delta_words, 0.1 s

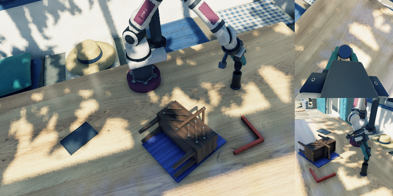R 285 795 873, 37 85 37, 71 0 -70, 32. Camera 947, -11 74 66, 99 14 0

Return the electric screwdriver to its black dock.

R down 7 near 1 tipaway 0 close 32
